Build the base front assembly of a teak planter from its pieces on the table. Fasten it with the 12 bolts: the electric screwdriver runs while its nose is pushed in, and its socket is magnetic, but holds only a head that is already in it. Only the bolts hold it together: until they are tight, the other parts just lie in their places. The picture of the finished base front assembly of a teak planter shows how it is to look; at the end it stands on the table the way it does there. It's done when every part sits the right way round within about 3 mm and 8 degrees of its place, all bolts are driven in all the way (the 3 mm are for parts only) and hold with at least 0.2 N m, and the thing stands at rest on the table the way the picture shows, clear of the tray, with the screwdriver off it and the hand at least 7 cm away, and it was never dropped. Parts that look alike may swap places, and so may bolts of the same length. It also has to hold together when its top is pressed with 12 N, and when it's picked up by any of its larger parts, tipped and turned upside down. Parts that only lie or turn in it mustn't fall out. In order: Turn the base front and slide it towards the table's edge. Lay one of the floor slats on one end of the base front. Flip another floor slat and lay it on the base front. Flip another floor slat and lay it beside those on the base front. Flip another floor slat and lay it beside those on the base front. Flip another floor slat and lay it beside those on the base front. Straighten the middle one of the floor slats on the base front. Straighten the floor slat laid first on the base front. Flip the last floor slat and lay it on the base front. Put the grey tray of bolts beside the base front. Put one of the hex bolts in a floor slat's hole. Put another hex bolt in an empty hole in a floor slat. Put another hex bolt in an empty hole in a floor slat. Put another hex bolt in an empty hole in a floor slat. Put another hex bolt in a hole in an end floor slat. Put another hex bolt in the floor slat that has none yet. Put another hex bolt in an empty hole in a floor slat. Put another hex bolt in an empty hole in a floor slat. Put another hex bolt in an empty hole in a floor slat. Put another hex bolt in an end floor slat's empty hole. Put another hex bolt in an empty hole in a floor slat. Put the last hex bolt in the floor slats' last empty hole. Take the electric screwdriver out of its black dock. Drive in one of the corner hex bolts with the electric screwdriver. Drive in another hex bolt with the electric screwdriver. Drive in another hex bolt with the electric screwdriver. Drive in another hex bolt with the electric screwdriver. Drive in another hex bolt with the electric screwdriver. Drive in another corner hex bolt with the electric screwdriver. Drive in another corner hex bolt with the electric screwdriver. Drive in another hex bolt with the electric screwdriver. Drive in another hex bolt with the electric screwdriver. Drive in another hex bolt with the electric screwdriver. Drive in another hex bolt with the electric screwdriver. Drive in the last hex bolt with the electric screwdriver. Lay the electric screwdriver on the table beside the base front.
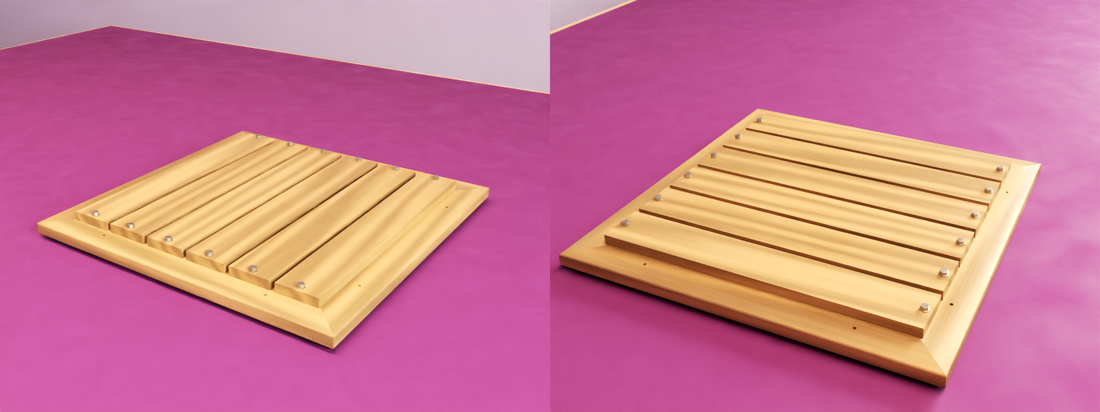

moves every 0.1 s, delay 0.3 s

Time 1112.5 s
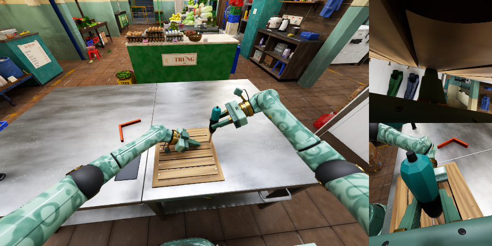C544 R524596343413549493493502600032e600584281 L515634340586551507491500600000e426591278 E494545

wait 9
R500500500
R500503500
R501505500
R501505500
R500504500
R500505500
R500505500
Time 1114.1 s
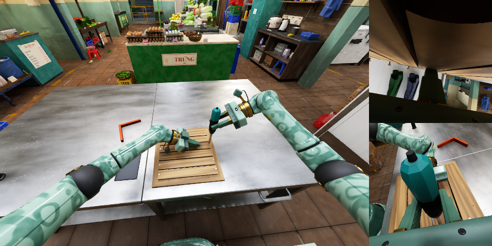C544 R524597343413549493493502600032e599585281 L515634340586551507491500600000e426591278 E494545

R500505500
R500505500
R500504500
R500504500
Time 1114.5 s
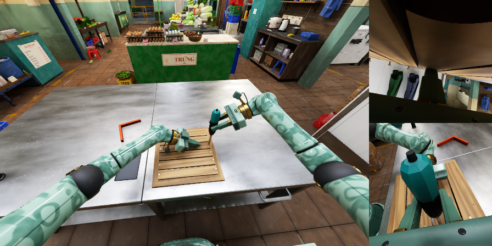C544 R524599344413548493493502600032e599586281 L515634340586551507491500600000e426591278 E494545

R500504500
R500504500
R500505500
hold
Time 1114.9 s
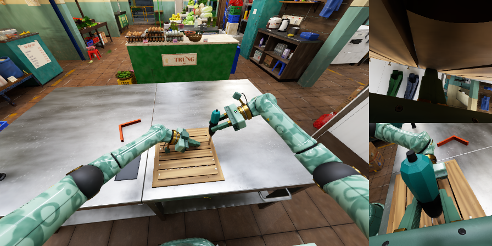C544 R524600344413548493493502600032e599586281 L515634340586551507491500600000e426591278 E494545

R501504500
R501504500
R501505501
hold
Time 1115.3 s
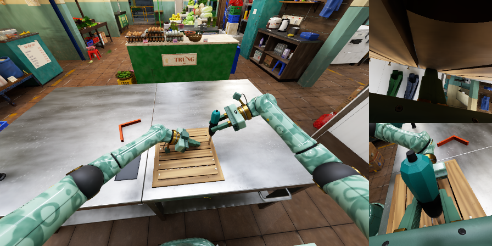C544 R525600344413548493493502600032e599586281 L515634340586551507491500600000e426591278 E494545

R501505500
hold
hold
hold
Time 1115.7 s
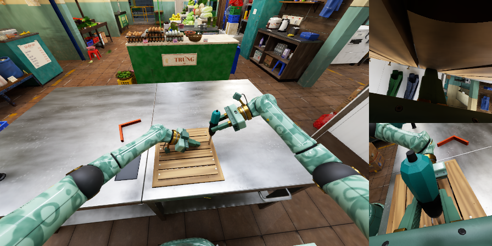C544 R525601344413548492493503600032e599586281 L515634340586551508491500600000e426591278 E494545

R500506501
hold
hold
R501505500
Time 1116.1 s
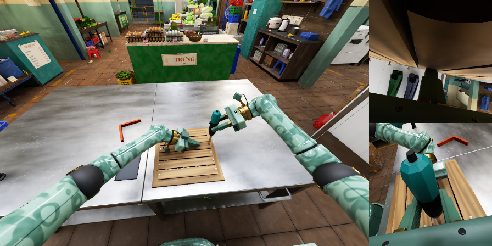C544 R525601344412548493493502600032e599586281 L515634340586551508491500600000e426591278 E494545

hold
hold
R500506500
hold
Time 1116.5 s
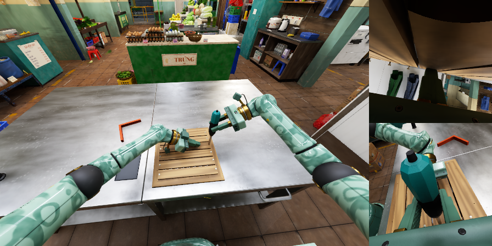C544 R525601344412548493493503600032e599587281 L515634340586551508491500600000e426591279 E494545

hold
hold
hold
hold
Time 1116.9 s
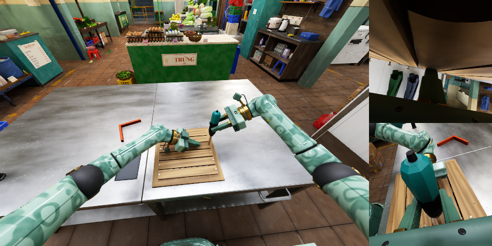C544 R525601344412548493493502600032e599587281 L515634340586551508491500600000e426591279 E494545

hold
hold
hold
hold
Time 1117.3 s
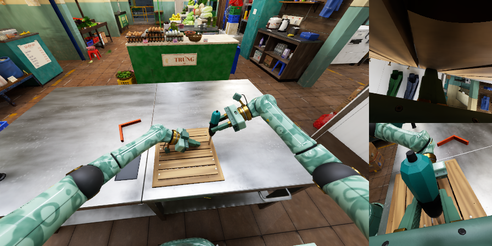C544 R525601344413548493493503600032e599587281 L515634340586551508491500600000e426591279 E494545

hold
hold
R501506501
hold
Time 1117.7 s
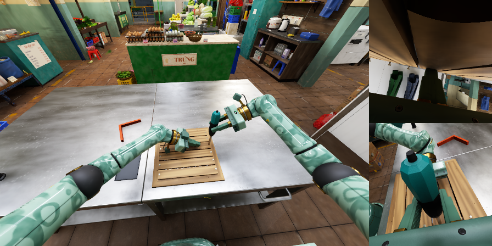C544 R525601344413548493493502600032e599587281 L515634340586551508491500600000e426591279 E494545

R500505500
R500505500
hold
hold
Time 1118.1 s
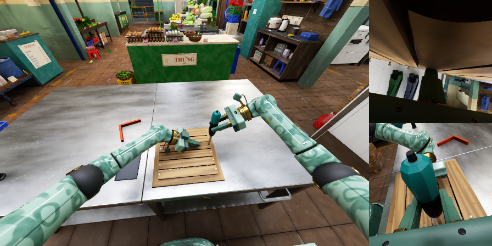C544 R525601344412548492493503600032e599587281 L515634340586551508491500600000e426591279 E494545

R500506501
hold
hold
R501505500
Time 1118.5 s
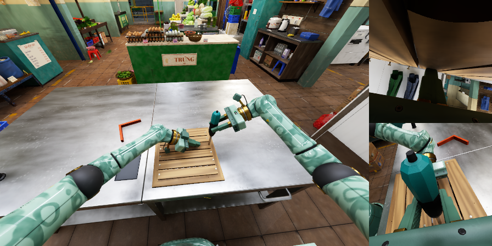C544 R525601344412548493493502600032e599587280 L515634340586551508491500600000e426591279 E494545

hold
hold
R500505500
hold
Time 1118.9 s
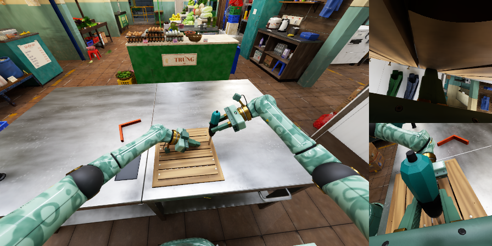C544 R525601344412548493493503600032e599587280 L515634340586551508491500600000e426591279 E494545

R500506501
hold
hold
R500505500
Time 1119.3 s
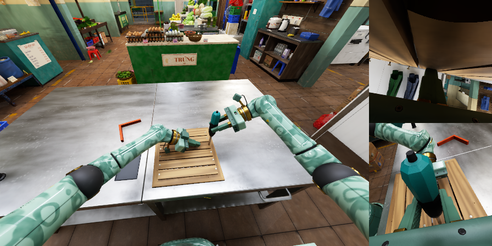C544 R525602344412548493493502600032e599587280 L515634340586551508491500600000e426591279 E494545

hold
hold
hold
hold
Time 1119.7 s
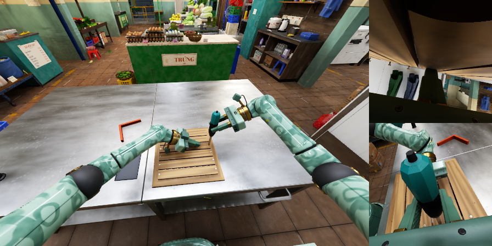C544 R525602344413548493493503600032e599587280 L515634340586551508491500600000e426591279 E494545

R501505501
hold
R500505500
R500506500
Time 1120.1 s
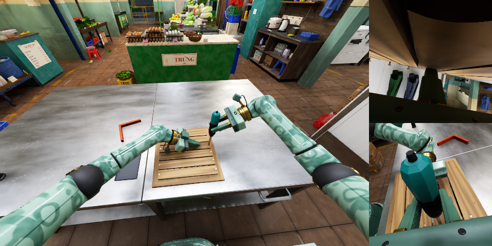C544 R525602344413548493493503600032e599587280 L515634340586551508491500600000e426591279 E494545

hold
R501505501501501499500
hold
hold
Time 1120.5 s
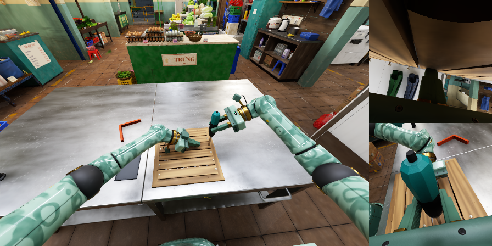C544 R525602344413548492492502600032e598587281 L515634340586551508491500600000e426591279 E494545

hold
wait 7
Re507493501
hold
hold
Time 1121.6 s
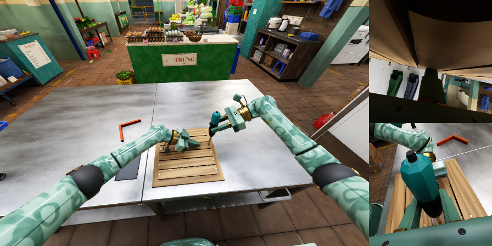C544 R525602344412548493493503600032e599587280 L515634340586551508491500600000e426591279 E494545

hold
hold
hold
hold
